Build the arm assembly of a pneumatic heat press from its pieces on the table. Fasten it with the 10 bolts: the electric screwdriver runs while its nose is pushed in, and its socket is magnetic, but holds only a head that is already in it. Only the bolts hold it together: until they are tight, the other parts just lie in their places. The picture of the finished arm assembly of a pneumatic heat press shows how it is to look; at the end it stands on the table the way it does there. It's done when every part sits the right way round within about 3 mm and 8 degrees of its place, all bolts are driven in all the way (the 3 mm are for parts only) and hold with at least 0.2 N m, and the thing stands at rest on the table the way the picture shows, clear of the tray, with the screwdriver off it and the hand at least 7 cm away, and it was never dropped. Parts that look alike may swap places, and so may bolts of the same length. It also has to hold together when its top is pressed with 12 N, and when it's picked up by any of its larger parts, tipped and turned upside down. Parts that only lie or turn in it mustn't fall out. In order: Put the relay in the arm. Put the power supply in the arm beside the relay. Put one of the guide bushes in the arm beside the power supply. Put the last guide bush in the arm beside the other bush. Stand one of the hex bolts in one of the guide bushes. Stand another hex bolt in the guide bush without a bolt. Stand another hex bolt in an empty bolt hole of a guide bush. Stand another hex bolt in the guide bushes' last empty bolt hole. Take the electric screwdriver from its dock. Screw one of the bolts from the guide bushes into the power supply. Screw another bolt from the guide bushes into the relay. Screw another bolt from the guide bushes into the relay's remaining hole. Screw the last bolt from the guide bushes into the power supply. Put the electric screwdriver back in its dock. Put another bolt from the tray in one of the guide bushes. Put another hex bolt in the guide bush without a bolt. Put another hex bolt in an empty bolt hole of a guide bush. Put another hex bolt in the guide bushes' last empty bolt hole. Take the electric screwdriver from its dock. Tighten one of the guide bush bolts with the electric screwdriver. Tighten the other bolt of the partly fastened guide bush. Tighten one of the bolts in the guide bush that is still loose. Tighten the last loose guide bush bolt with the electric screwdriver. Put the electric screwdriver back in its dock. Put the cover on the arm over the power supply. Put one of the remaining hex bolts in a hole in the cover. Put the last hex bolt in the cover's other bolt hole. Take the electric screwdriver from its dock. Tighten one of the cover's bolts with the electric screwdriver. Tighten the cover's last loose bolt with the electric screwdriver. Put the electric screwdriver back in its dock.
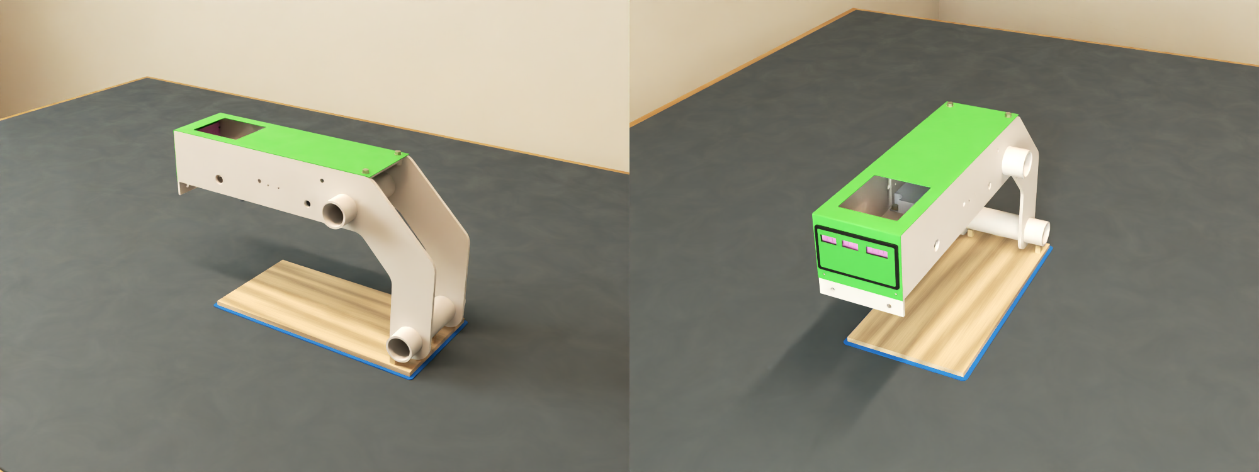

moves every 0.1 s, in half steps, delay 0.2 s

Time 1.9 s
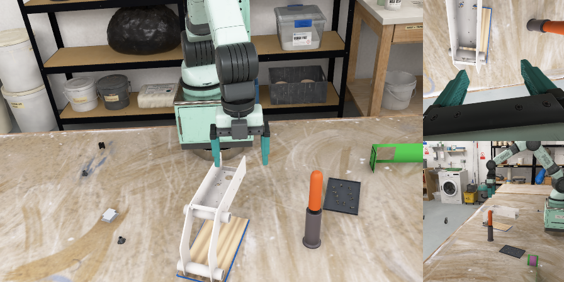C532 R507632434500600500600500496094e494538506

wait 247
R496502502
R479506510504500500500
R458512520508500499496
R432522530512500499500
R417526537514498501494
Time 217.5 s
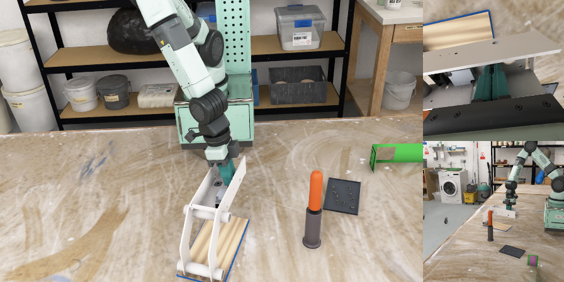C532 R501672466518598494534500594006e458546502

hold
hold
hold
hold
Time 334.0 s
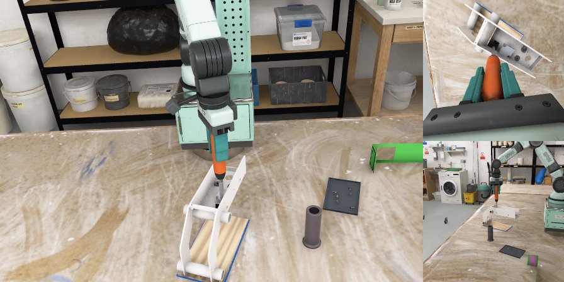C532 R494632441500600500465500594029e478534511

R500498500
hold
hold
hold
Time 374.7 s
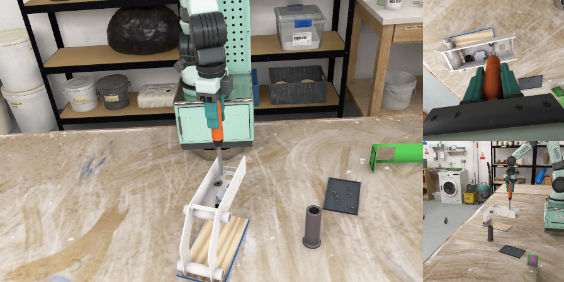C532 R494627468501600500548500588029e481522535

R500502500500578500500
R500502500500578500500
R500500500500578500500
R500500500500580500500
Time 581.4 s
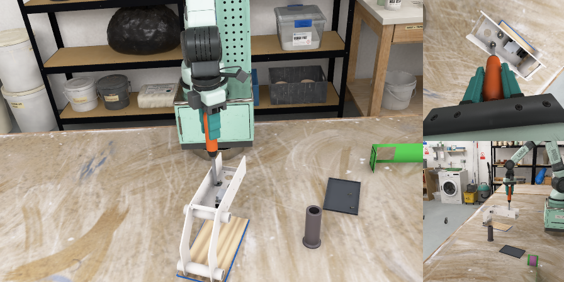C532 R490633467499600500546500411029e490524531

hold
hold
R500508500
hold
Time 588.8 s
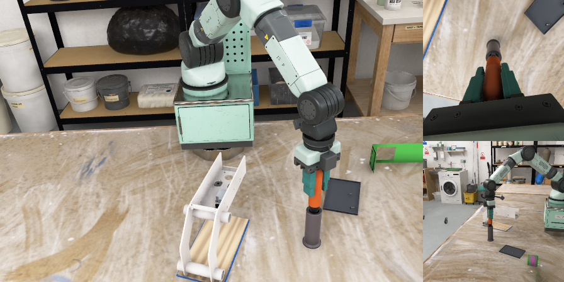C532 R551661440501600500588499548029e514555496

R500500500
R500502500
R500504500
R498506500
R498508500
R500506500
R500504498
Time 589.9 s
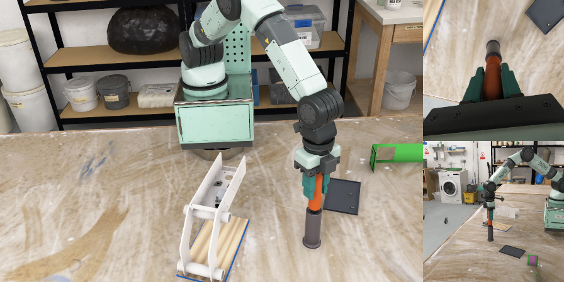C532 R551664440502600500588499548029e514556494

hold
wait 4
R498500498498500500515
hold
hold
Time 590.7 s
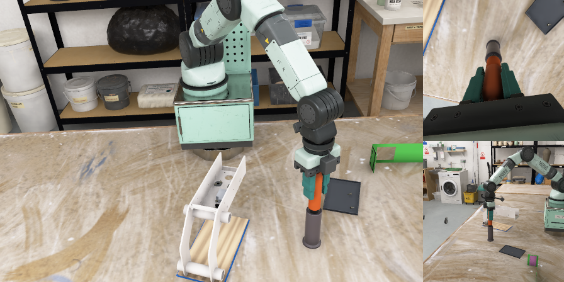C532 R551663440501600500588499548029e514556495

R500500500
R500488500500500502503
R500470500
R500446500500500500506
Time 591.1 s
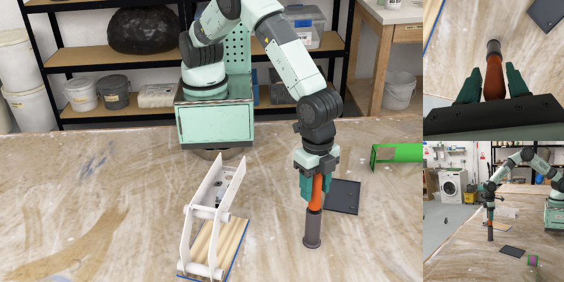C532 R550663440501600499588499548048e514555495

R500426502
R498422502500500500503
R500436502
R500462500
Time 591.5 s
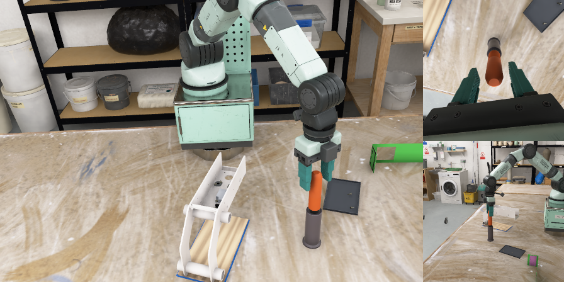C532 R550650440501600499588500548056e512549500

R500484500
hold
hold
hold
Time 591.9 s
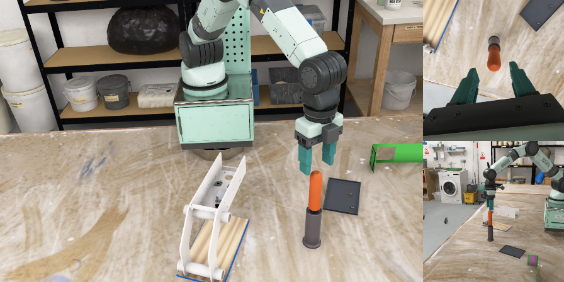C532 R550643440501600499588500548056e511547502

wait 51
R500500502500500500503
R511494511496504496500
R524486524490510495496
R542492543488516495500
R554508562492518497492
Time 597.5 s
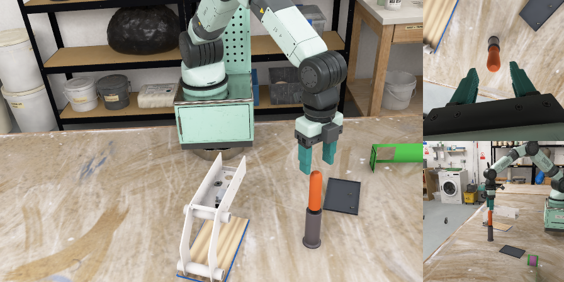C532 R552642442502600497589500546059e511544505

R563524575498518498500
R563532579504518502500
R563536579508516503500
R561538579510514503497
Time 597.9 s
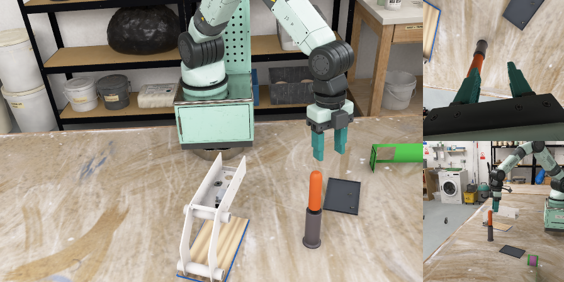C532 R564645455503600492594500534050e519542512

R561542579508514501500
R559540575504514502500
R561540573498514500500
R562538571490514497497
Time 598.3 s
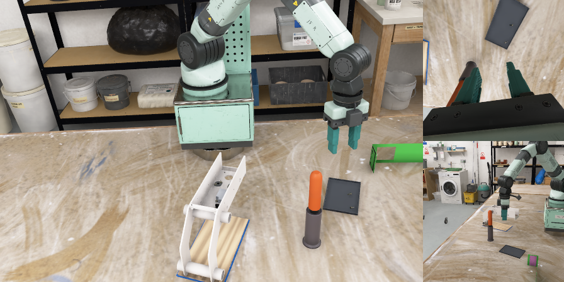C532 R577653472501600498597500523047e529545516

R562538571482512496507
R562540569472512496500
R562540565464514497500
R560536561457514496497
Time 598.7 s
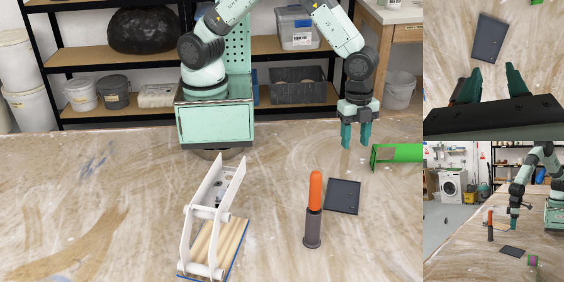C532 R590662487501599488599500513044e543548530

R559534559453512496507e579550652
R560532561448512499500
R544522546458510498500e552568634
R522508522478506498500
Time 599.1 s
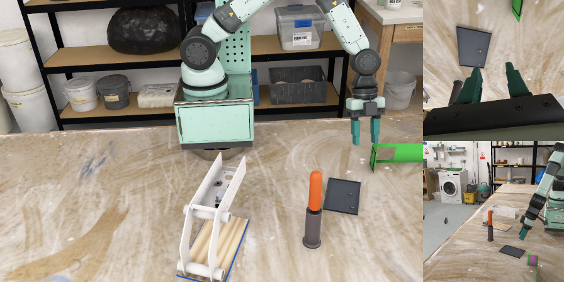C532 R603670500501590457600501503041e560558561

Re502504500
R511504511492502501500
R531516533476508500500
R540522545472508500503e527570574
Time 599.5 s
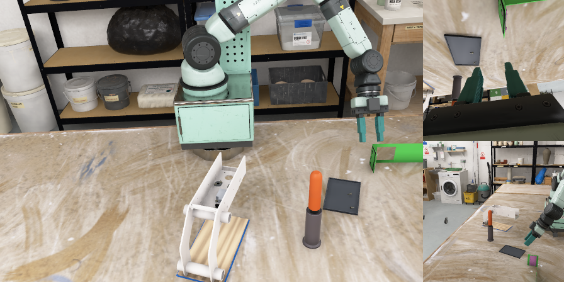C532 R607672505499583444600500499041e563563569

R525514528482504502503e515538529
R506502505494502501495e503504488
R502506504498502500494
R509516511494502501500
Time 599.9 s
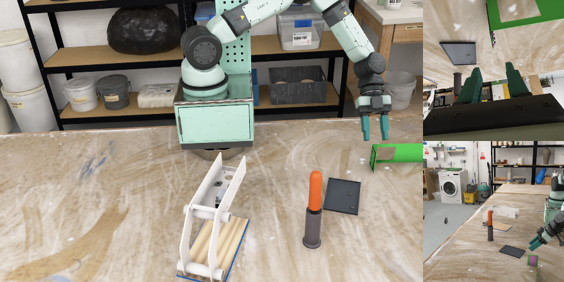C532 R613675511496574433600501495044e567572577

R513524515490502501500e512534517
R507520509
R502514502
R500510500
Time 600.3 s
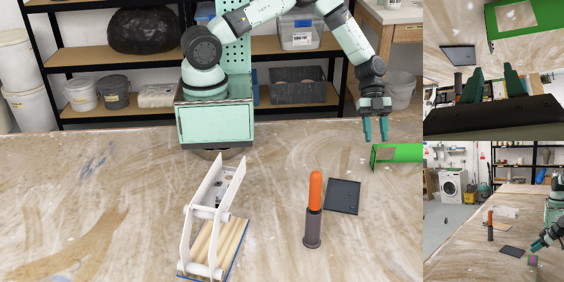C532 R615679513495571429600500493038e568577578

R500506500
hold
hold
hold
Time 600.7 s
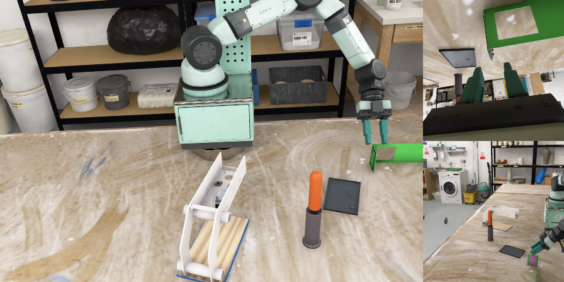C532 R615680514495571429600500493038e569578579

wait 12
R500500500500500500489
R500512498500502500500
R500528496500504500486
R500538496500504500500
R500538498
R500528500
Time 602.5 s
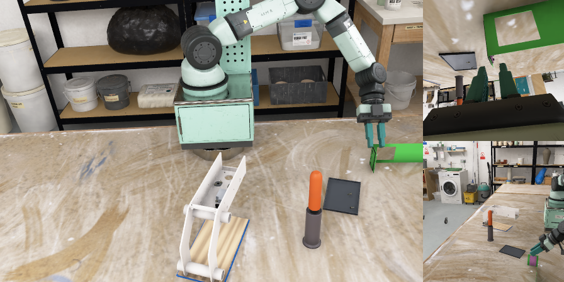C532 R615685513493571430600501491024e570583578

R500518500
R500510500
R500508500
hold
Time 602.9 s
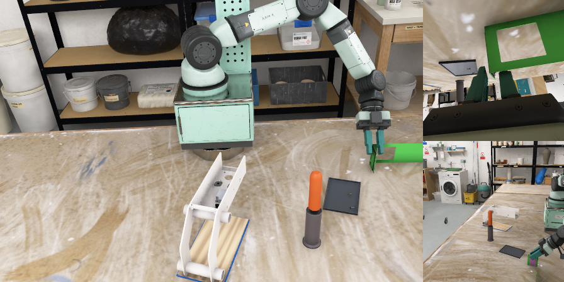C532 R615690513493571430600500491024e572586578

hold
hold
hold
hold
R500500500500500500476
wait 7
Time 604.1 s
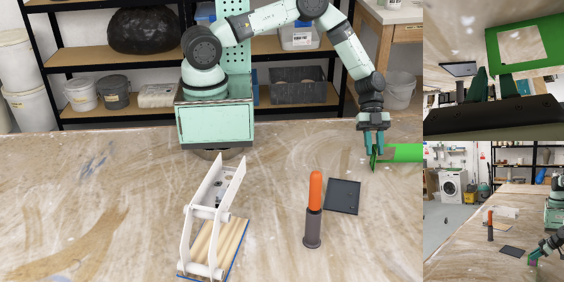C532 R615690513493571430600500491017e572587578

hold
hold
R500494500
R500480500
R500470500
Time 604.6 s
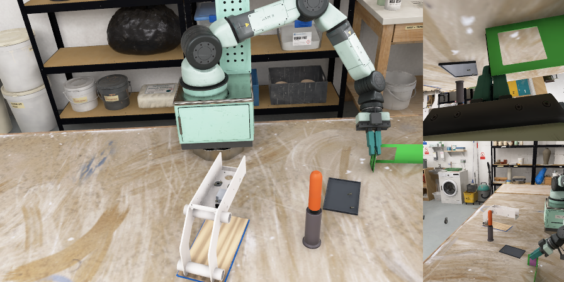C532 R615690513493571430600500491008e572586578

R498466500
R498472500
hold
hold
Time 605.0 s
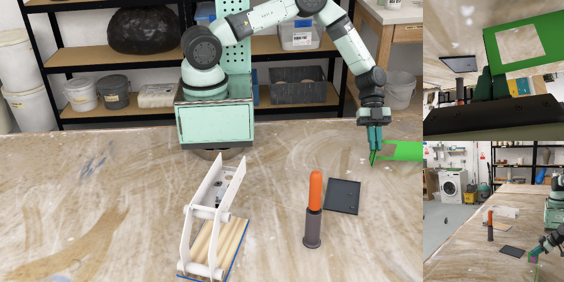C532 R615684513493571430600500491008e570581578

hold
hold
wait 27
R498494500508502499500
R494484503520506500500
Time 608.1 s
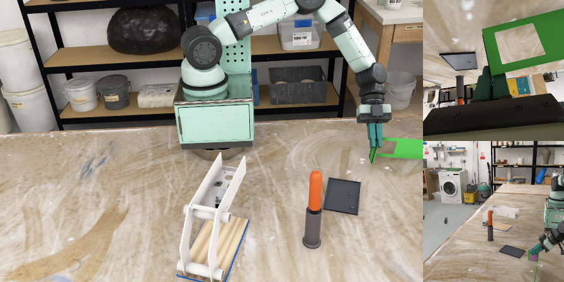C532 R615683513493571430600501491008e570581578

R490482505530510499500
R488486505534512499500
R484496505536512499500
R484502503536512499500
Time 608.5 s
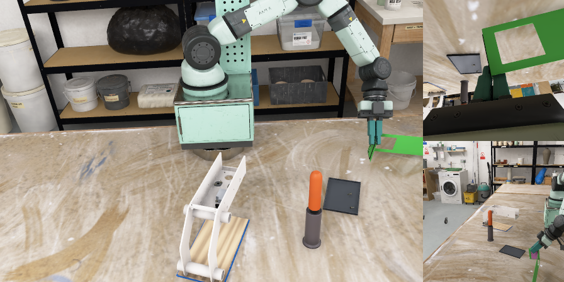C532 R613680514489583445599503485008e568572567

R482506504536512499500
R482508504536512497500
R480510504536512497500
R482512504536510497500
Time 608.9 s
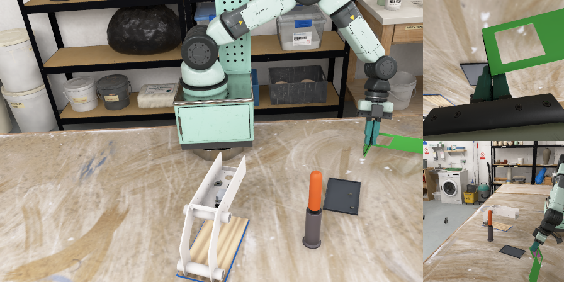C532 R609681515486594469597507478008e564567550

R482512504536512495500
R480514504536512495500
R480514504536512495500
R480514504534512495500
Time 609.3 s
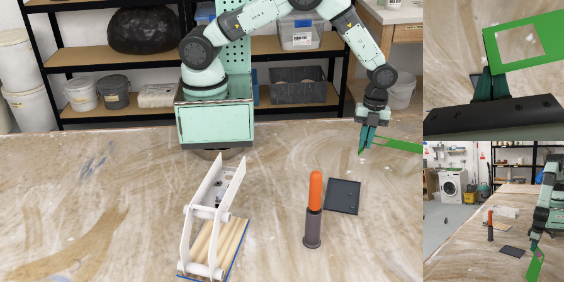C532 R605684516488599496595510472008e559566534

R480514504534512495500
R480514504534510493500
R482512504536510493500
R482510504535512491500
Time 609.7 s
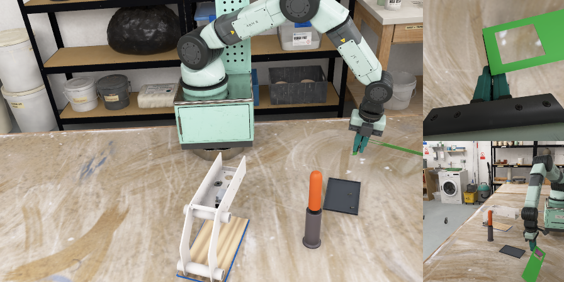C532 R601687516492597521593514467008e553569518

R480512504535512491500
R482510504533512491500
R482510502535512491500
R484508501535512491500
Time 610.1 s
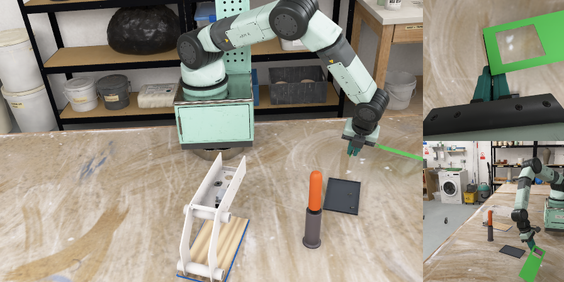C532 R597689517501589545591518463008e545575503

R484510501533510489500
R486514501531510489500e453558442
R490522501523508492500
R494534499514504495500
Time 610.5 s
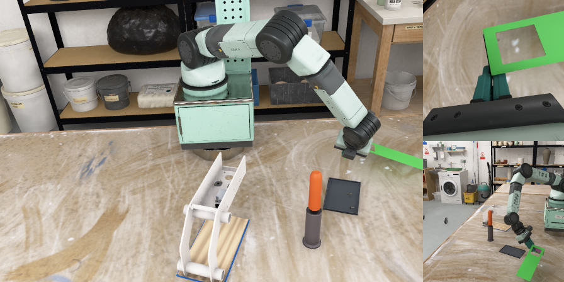C532 R594691518512575565590520461008e535586490

R498534500504502498500
R500526500
R502514502
R500508500
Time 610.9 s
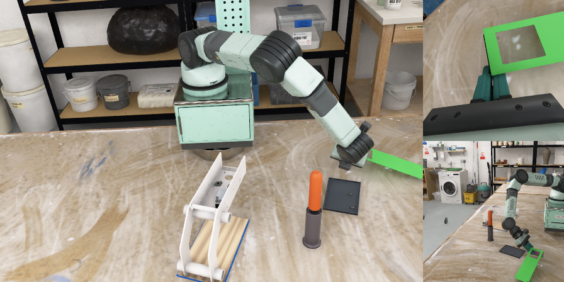C532 R593698517515571569589521460008e533594487

hold
hold
hold
hold
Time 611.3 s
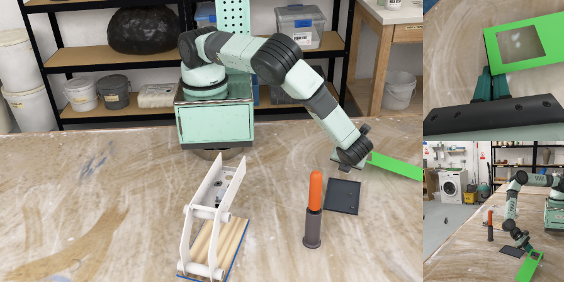C532 R593699518515571569589521460008e533595487

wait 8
R500502500502498498500
hold
R500502502502498498500
R500500502502498498500
hold
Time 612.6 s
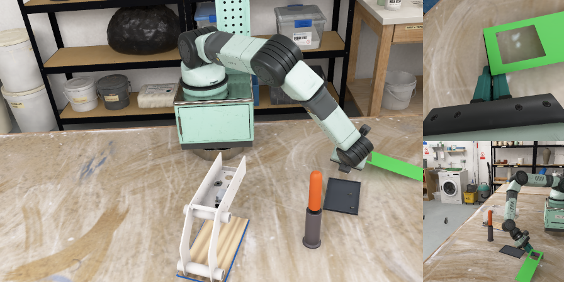C532 R593699518514570570590520461008e533596487

hold
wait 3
R500502500
R500506500
R500508500
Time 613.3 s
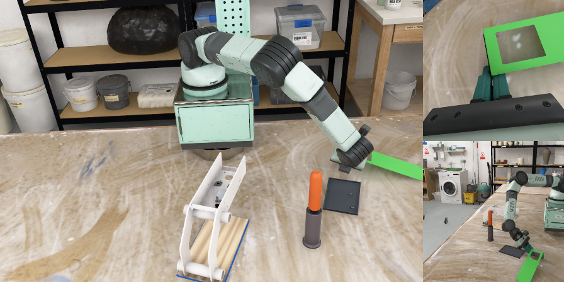C532 R593699518514570570590520462008e533596487

R500506500
R500504498
R500504500
R500500500
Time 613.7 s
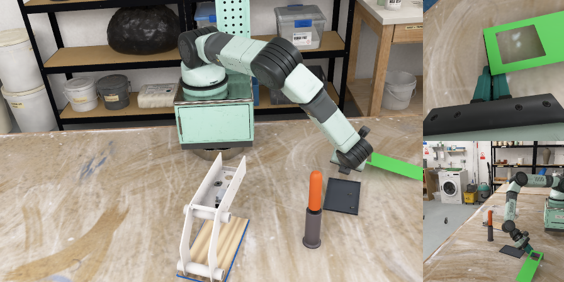C532 R593701518515569570590520462008e533597486

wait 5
R500500500500500500515
R500500500500500500509
hold
hold
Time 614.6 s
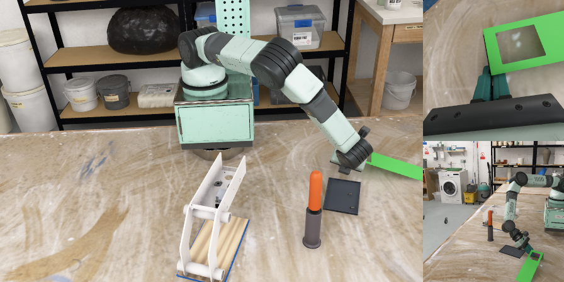C532 R593701518515570570590520462018e533597486

hold
hold
R500498498
R497488488
R496478478
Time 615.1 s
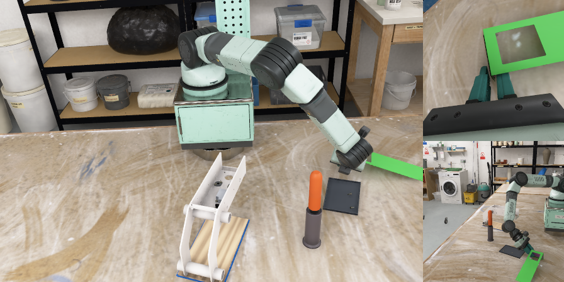C532 R593701518515570570590520462017e533597486

R494474472
R493472470
R494472472
R496478478
